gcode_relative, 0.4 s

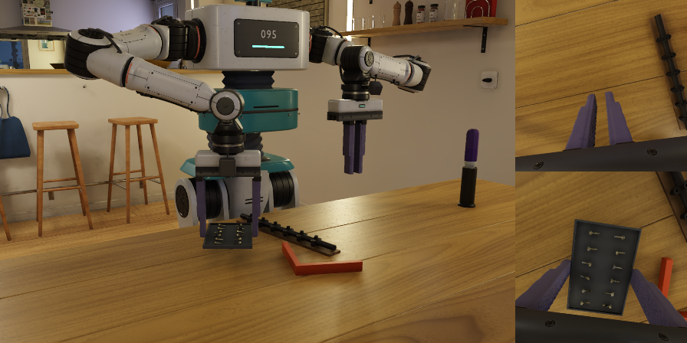R 419 -268 57, 0 -1 -100, 50 86 0, 96. L 408 79 150, 1 0 -100, -8 -100 0, 15. Base. Camera 1261 -708 379, -84 51 -20, 52 86 0

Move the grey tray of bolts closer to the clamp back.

T1 G91 G1 X3.0 Y14.0 Z-35.6 A0.0 B0.0 C0.0 S85.8
T2 G91 G1 X-12.8 Y88.3 Z38.0 A0.0 B0.2 C-7.1 S15.0
